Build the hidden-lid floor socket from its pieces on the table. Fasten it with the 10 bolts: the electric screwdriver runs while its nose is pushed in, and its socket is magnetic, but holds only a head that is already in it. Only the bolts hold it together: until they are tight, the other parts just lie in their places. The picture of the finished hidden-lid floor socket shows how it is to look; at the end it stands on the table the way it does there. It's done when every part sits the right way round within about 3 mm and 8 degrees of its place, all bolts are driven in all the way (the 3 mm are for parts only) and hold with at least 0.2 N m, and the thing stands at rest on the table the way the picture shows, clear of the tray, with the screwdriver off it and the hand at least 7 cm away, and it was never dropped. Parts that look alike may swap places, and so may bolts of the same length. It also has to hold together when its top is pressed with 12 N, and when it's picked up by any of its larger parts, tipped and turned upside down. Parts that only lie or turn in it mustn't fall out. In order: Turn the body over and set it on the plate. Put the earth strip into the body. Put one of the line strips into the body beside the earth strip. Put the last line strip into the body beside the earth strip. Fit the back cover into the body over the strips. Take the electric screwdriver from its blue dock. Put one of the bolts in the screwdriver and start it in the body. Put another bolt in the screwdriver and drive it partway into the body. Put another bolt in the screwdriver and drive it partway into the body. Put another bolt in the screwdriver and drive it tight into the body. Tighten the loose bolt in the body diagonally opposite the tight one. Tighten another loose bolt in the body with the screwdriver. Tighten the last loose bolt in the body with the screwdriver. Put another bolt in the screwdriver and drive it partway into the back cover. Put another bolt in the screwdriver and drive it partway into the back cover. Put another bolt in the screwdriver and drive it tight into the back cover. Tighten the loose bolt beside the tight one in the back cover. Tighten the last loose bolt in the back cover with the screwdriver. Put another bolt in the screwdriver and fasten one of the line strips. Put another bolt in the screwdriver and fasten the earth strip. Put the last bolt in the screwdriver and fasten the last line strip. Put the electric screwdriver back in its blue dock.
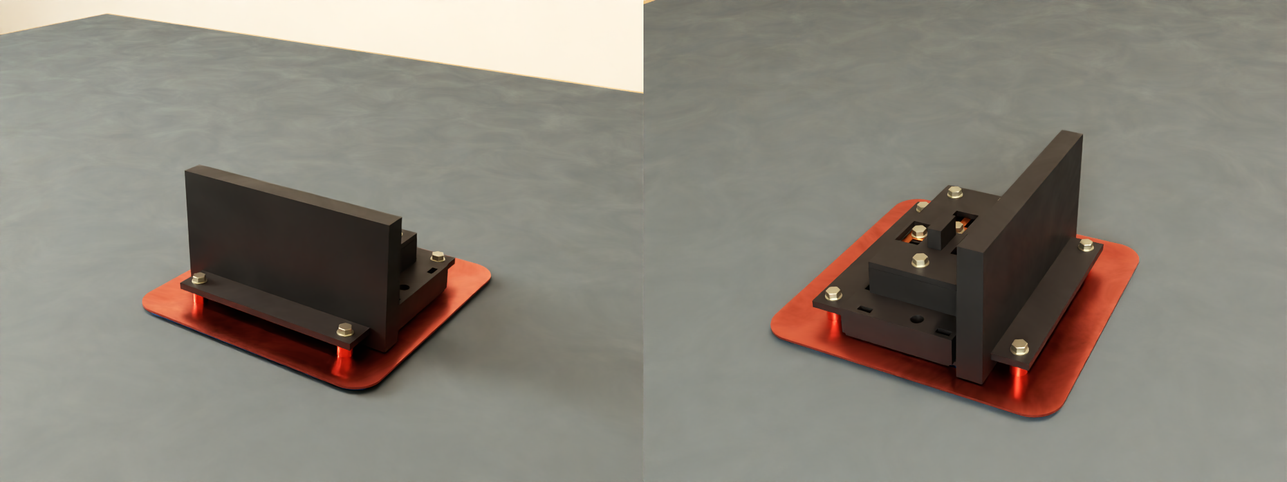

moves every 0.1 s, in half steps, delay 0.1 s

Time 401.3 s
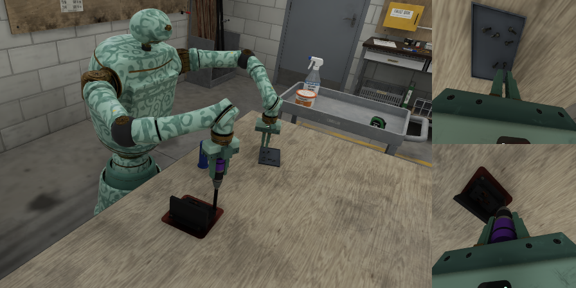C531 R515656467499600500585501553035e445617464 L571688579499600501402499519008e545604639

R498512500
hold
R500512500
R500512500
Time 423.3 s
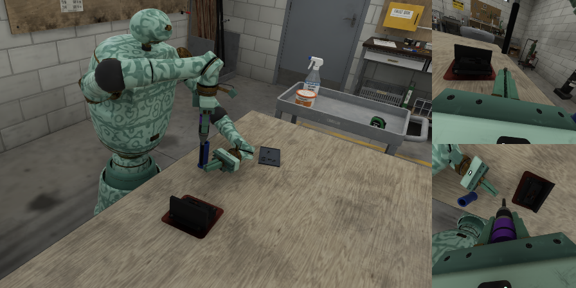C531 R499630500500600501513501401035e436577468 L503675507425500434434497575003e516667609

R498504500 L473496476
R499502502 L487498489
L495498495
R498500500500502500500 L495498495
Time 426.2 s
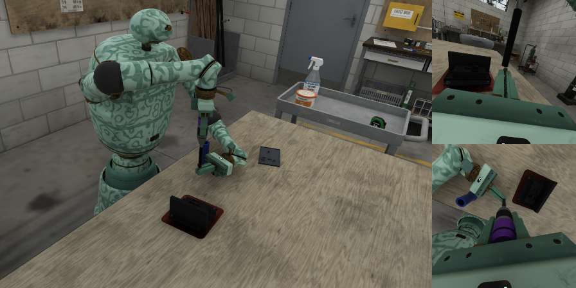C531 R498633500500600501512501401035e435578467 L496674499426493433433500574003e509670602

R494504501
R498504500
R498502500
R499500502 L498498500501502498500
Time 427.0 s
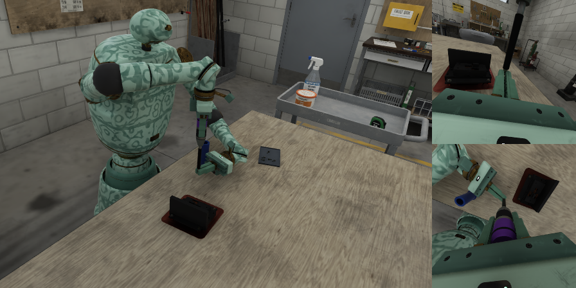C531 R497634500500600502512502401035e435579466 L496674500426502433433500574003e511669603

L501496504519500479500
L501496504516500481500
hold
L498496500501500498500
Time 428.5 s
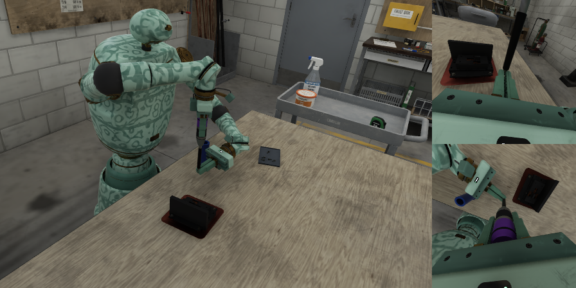C531 R497634501500600501513501401035e435579466 L497674500428522435433500574003e518664605

R500498500501472498500
R498498500501456498500
R498500500501442498500
R500500502500432498500
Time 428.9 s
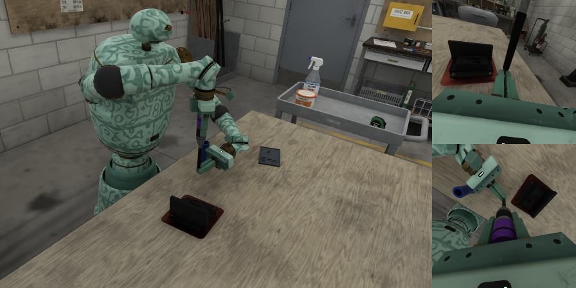C531 R497634500500600501537501407035e435581466 L497674500428522435433500574003e518664605

R500500502500424500500
R500500502502422500500
R500500500501424498500
R498498500501428498500
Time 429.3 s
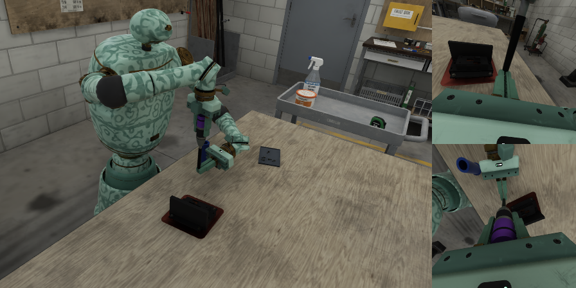C531 R497635499499600501581502442035e437586464 L497674500428522434433500574002e518664605

R499498502502438500500
R499498502500464500500
R499500502500488500500
hold
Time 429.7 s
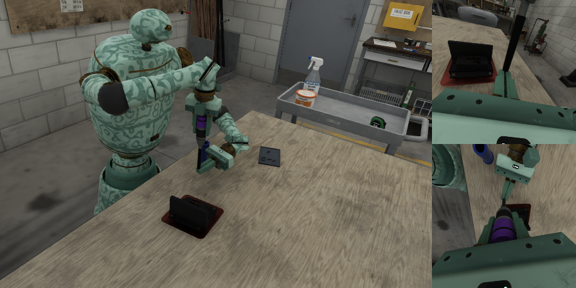C531 R497635498499600501597502475035e438591463 L497674500428522435433500574002e518664605

hold
hold
hold
hold
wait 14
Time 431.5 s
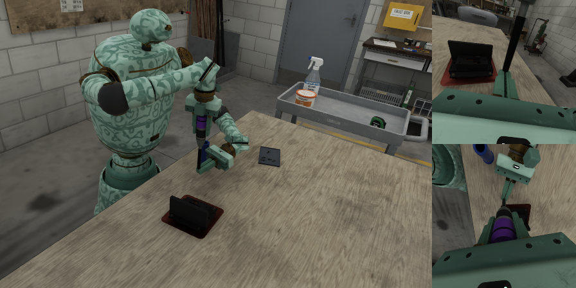C531 R497635498499600501597502474035e438591463 L497674500428522435433500574002e518664605

L500500500500500500515
hold
hold
hold
L501498504
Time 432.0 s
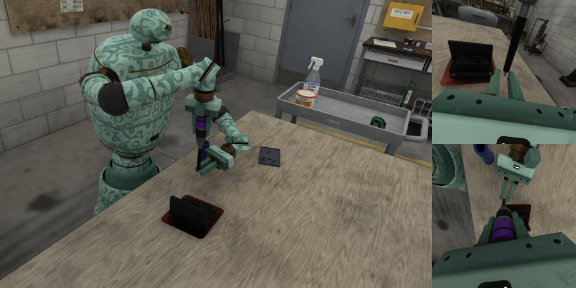C531 R497635498499600501597502474035e438591463 L497674500428522435433500574017e518664605

R500494500 L504496509
L512496515500502498500
R499492502 L522496523498502492500
R498490500 L533496531494504485500
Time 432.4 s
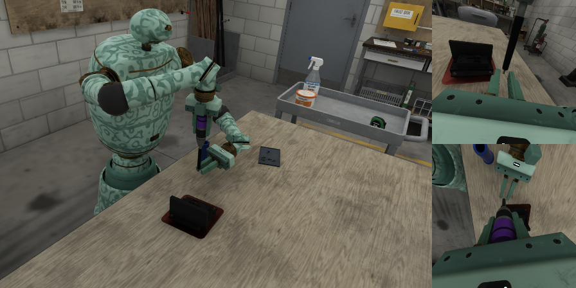C531 R497635498499600501597502474035e438591463 L498674502427522435433500575017e519664607

R498488499500502500500 L542500541489508472500
R497488497500504500500 L545504546481514457491
R496488493500506500500 L548510552475520444500
R495488489500510500500 L549512555474526439500
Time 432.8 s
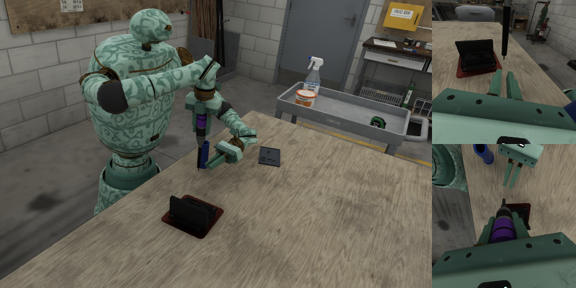C531 R497633498499600501596502473035e437590463 L507674510429532437440520577007e524662613

R494492483500514500500 L553514554475528436500
R492496477500516498500 L555512552476532438500
R491498473500520498500 L555514552478536438500
R490502470500524500500 L553514552480540439500
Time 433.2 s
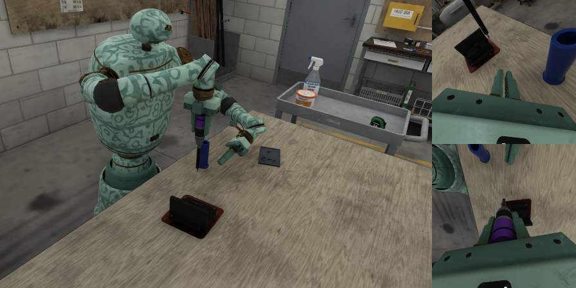C531 R496632494499600502593501464035e435589462 L520678522437552443474556579007e529658619

R487504466500526500500 L555512552481542441500
R486506462500528500500 L557512551481544443500e512486513
R486506462500530500500 L555512552484548446500
R486508462498530500500 L553512554487550448500
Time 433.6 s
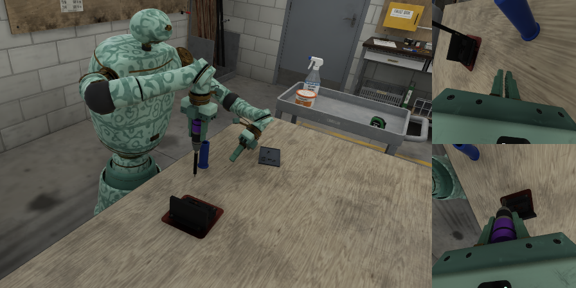C531 R494634487500600502585501447035e430589459 L533681533448570451527568568007e532654624

R488508460498530500500 L556512556489552449500
R488508460500530500500 L556512556491556451500
R486510462500528500500 L555510554494558452500
R487510466500524500500 L555508554497558455500
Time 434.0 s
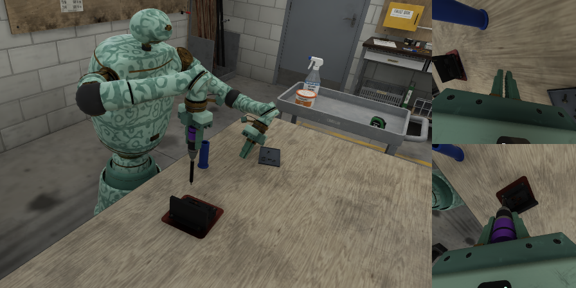C531 R491636479500600502570501429035e425590457 L546684544460584463573553542007e534651627

R489512472500522500500 L551508553497560457500
R490514476500520500500 L551508553500564459500e502498508
R491512482500516500500 L551508555505564462500
R494512485500512500500 L553508554508564465500
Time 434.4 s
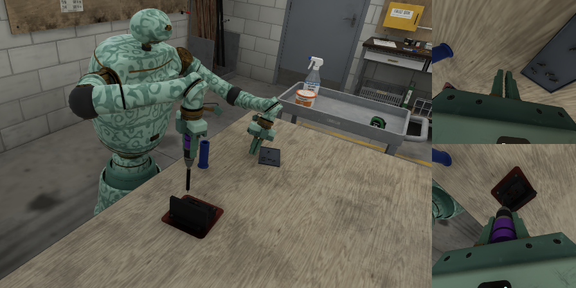C531 R489639473500600502558502419035e421592456 L557685554474593474596529506007e536649630

R495510489500508500500 L554508556509566469500
R498510492500506500500 L553508554511566470500
R499508496 L550506549512558474500
R498506500 L541504539511546481500e497506503
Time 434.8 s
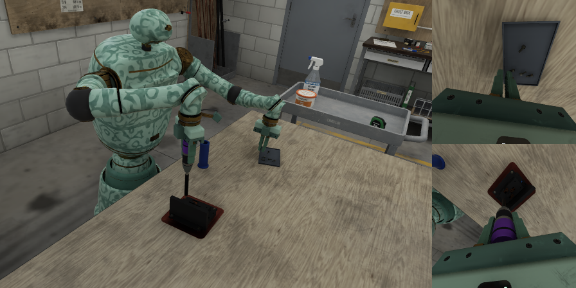C531 R488642470500600502551502414035e419594455 L570687566491599490589504454007e536648632

R499502502 L525502525507530488500
R498500500 L512502513504518493500
L508500508503510495500
R498498500
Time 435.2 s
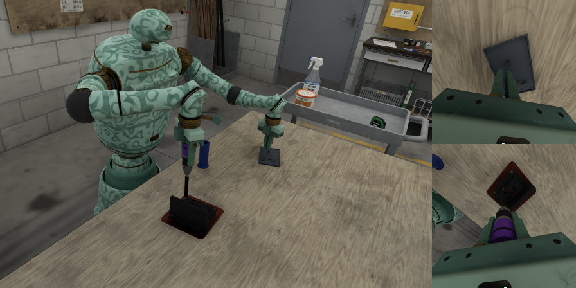C531 R488644469500600502550502414035e419595455 L576688572499600498574499433007e536649632

L502498501501502498500
R500498500 L501498504
hold
hold
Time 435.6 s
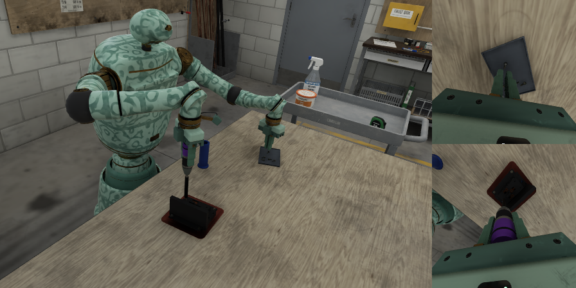C531 R488644469500600502550502414035e419595455 L577687573501600499573499431007e536649632

hold
hold
hold
hold
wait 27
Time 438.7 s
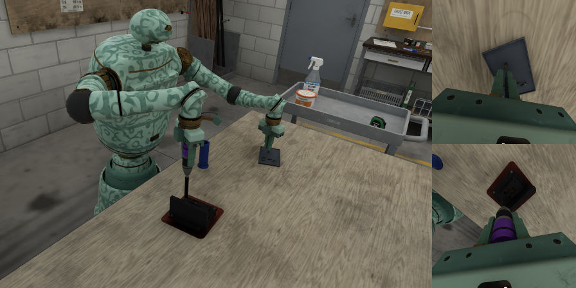C531 R488644469500600502551502414035e419595455 L577688573501600499573499431007e536649632

R498498500
R498500500
R499502502
R499504502
R500504502
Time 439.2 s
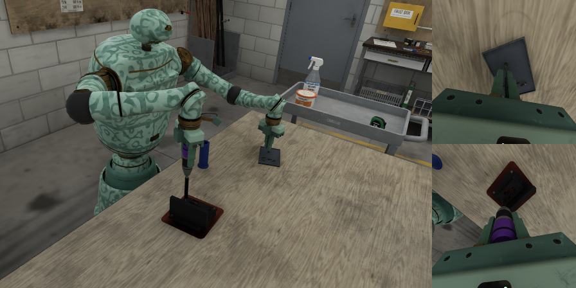C531 R488645469500600502551502414035e419595455 L577688573501600499573499431007e536649632

R500504500
L500500500
R498502500
hold
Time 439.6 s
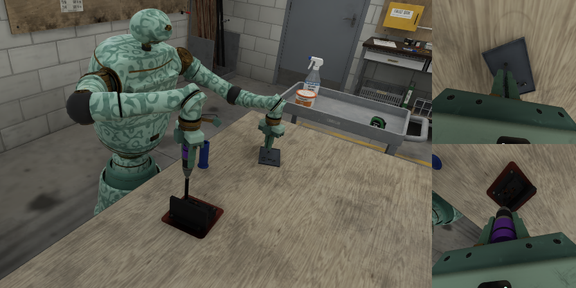C531 R488646469500600502550502414035e419596455 L577688573501600499573499431007e536649632

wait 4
R498498500
R498496500
hold
hold
R499498502
R499500502
R498500500
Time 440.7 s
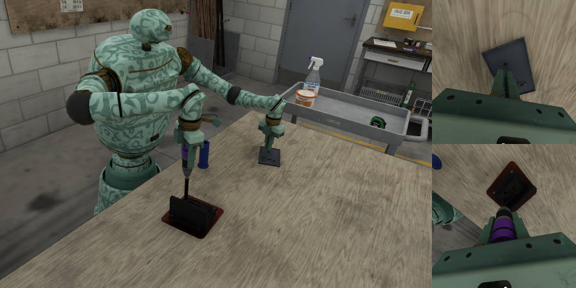C531 R488646469500600502550502414035e419596455 L577688573501600499573499431007e536649632

R498498500
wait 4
R498498500
R498500500
R500502500
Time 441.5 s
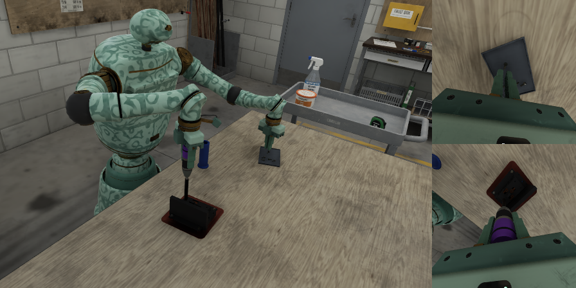C531 R488646469500600502551502414035e419596455 L577688573501600499573499431007e536649632

R500504500
R500504500
R498504500
R498504500
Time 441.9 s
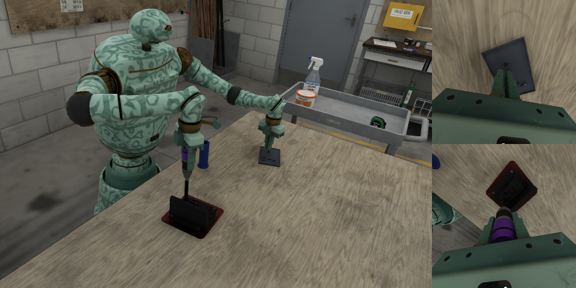C531 R488648469500600502551502414035e419597455 L577688573501600499573499431007e536649632

R498506500
R498508500
R498508500
R498508500
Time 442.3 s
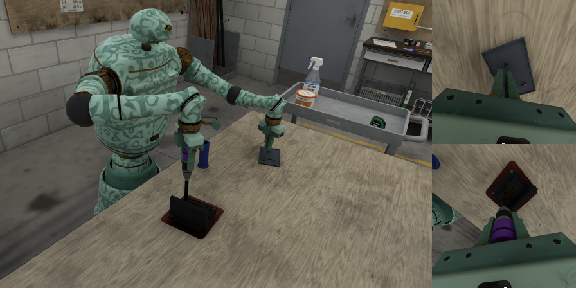C531 R488648469500600502551502414035e419597454 L577688573501600499573499431007e536649632

hold
hold
hold
hold
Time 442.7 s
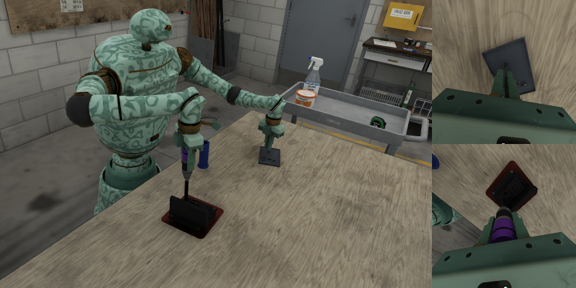C531 R488649469500600502551502414035e419597454 L577688573501600499573499431007e536649632

hold
hold
hold
hold
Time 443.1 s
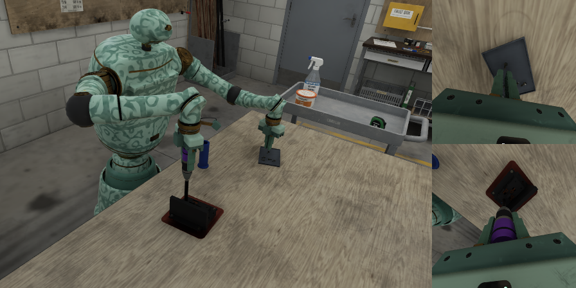C531 R488649469500600502551502414035e419597454 L577688573501600499573499431007e536649632

hold
hold
hold
hold
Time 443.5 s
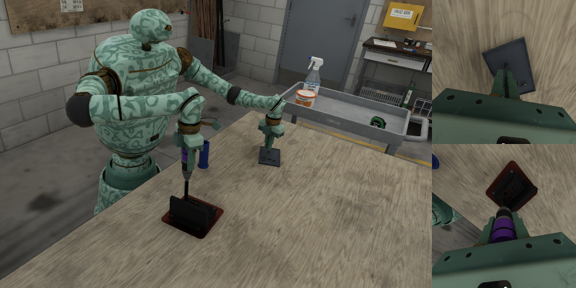C531 R488649469500600502551502414035e419597454 L577688573501600499573499431007e536649632

hold
hold
hold
hold
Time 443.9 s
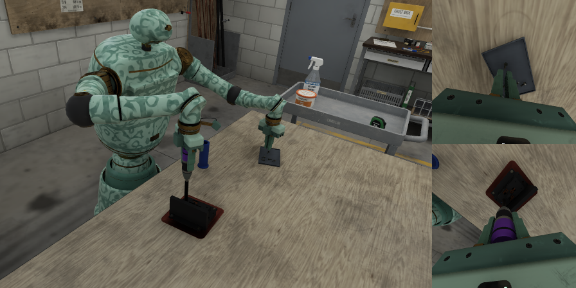C531 R488649469500600502551502414035e419598454 L577688573501600499573499431007e536649632

hold
hold
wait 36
R498502500 L498504500
R498500500 L500510500500498500500
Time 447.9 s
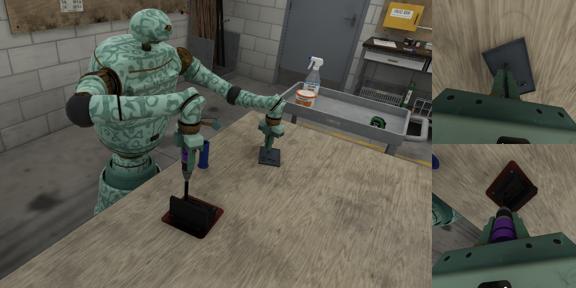C531 R488649469500600502551502414035e419598454 L577688573501600499573499431007e536649632

R499494502 L500516500
R500486502 L500518500500496500500
R500470502 L500518502
R498454500 L500516502
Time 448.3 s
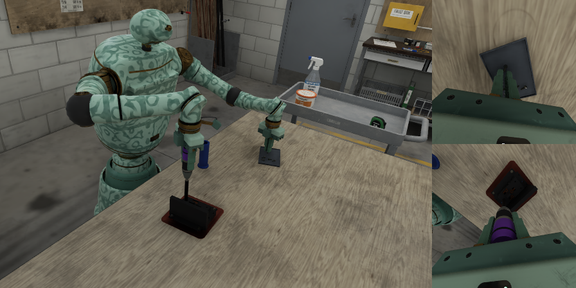C531 R488647469500600502550502414035e419597454 L577691573501600499574499433007e535650632

R498446500 L500514500
R500444500 L500510500
R500452502 L500506500
R500464502 L498504500
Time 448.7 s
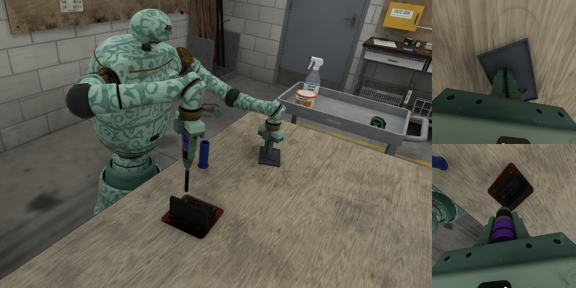C531 R488636469500600502550502414035e419591456 L578694573501600499574499433007e534652631

R498480500
R498492500
hold
L498502500500500500494
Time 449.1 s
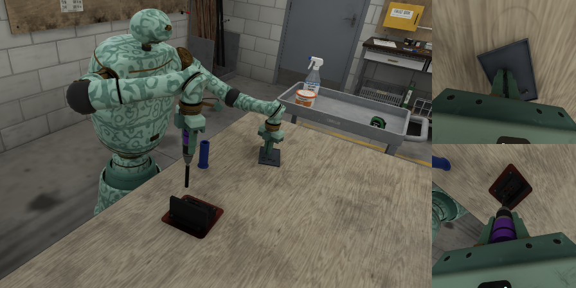C531 R488633469500600502551502414035e420589457 L578694573501600499574499433007e534652631

hold
hold
hold
hold
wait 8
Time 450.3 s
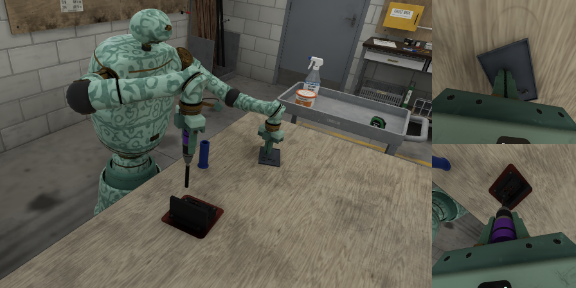C531 R488633469500600502550502414035e420589457 L578694573501600499574499433003e534652631

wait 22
R500496502500498498500 L498498500
R501494506500496498500 L498490500
R500492508500492500500 L493478496497494503500
R501488512498488500500 L485470489496486507500
R503486518498482500500 L476468477491472513500
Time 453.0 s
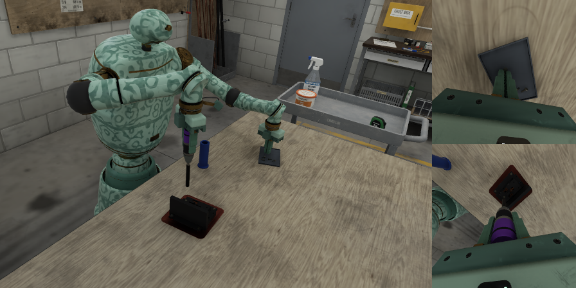C531 R489633470501600502553501415035e420589457 L577692572500600498576499434003e534651632

R504484522500478500500 L464472464487458520500
R505480528502474500500 L451476455487446528500
R507476529500470500500 L443478447486440535500
R508476531500468500500 L440480443487436538500e498504490
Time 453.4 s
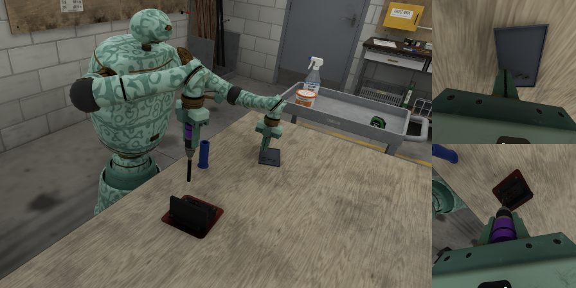C531 R489630473500600502564501423035e422588458 L572687567491599490589504454003e536648631

R509474535500466500500 L440480443490436540500
R507472535500464500500 L438480444493438543500
R505472536500464500500 L441482447495440547500
R506474538500464500500 L441482447500442549500
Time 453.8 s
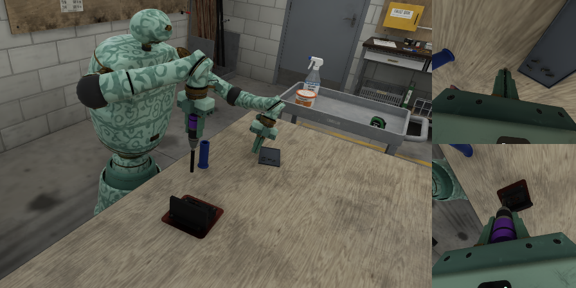C531 R491625480500600501583501444035e426585460 L557683554470591471595532503003e536649629

R508474537500464500500 L443480447503446553500
R508474537500464500500 L442480445504448555500
R507474535500464500500 L443480447506450556500e486522485
R508474533500464500500 L443478447511452557500
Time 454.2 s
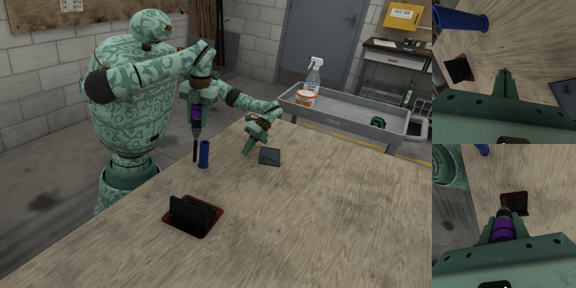C531 R493620487499600501594501466035e431583462 L546680544455579459572560536003e534651627

R509474535502464500500 L440476445514456561500
R508478533500466498500 L441476447514460562500
R508482531500470498500 L441476449515464564500
R507488527500474500500 L443474449517468566500
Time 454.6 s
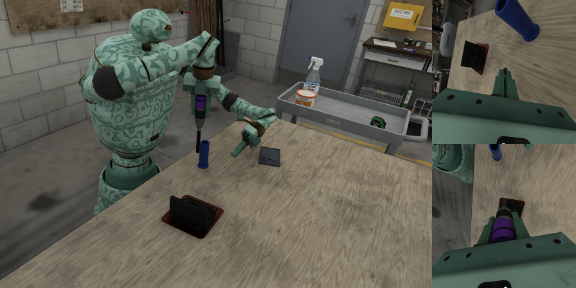C531 R496615494499600501600501495035e435581465 L531675531439557445517577561003e531655623

R505492521500478500500e511490512 L445474448519470567500
R502498516500482500500 L446476450522476569500
R502500514500486500500 L444476450522480569500
R501504510500490500500 L445474448524484570500
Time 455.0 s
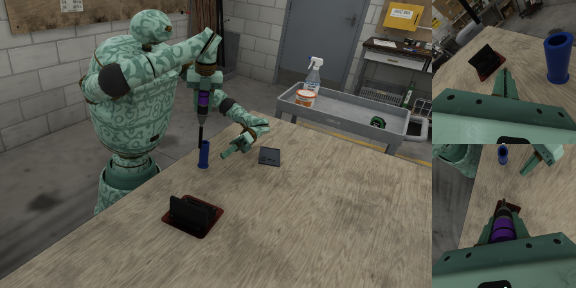C531 R497614499499600501599501513035e438580467 L518670520429532437466563570003e528660619

R498510507 L446476450524488570500
R499512502500498500500 L446478450521494565500
R498512500 L446480452519496559500
R498510500 L452482457516498545500
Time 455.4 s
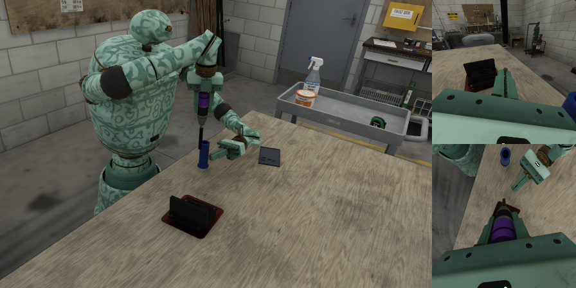C531 R498616500499600501598501518035e439581467 L506664508425505434437524574003e522664611

R498506500 L459484463509500529500e464510466
R499504502 L473490474506500515500
L484496488e480508487
L493498496
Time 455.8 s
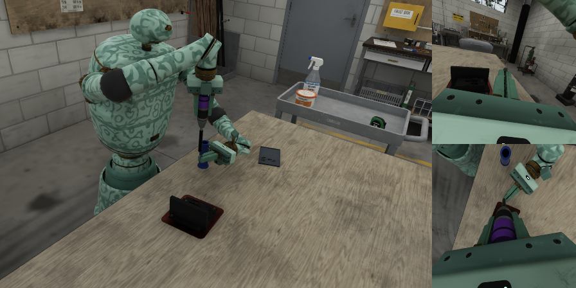C531 R498618500499600501598501518035e439583467 L497661500426492434433501575003e515667604

R500498500 L496498499
L496498499
hold
L498498499
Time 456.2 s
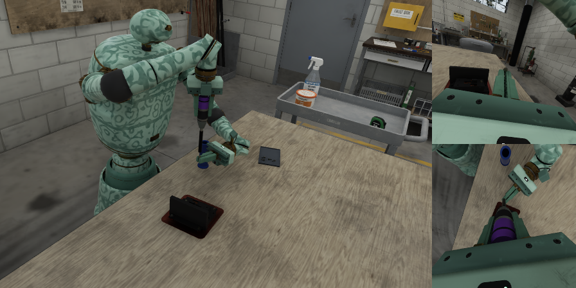C531 R498618500499600501598501518035e439583466 L496660499426492433433500574003e513668603

hold
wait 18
R498498500
R497498497
R498500492
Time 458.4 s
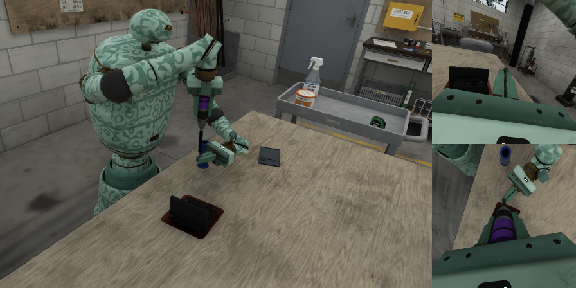C531 R498618500499600501598501518035e439583466 L496660499426493433433500574003e513667603

R499502488
R499504488
R498504490
R499502494
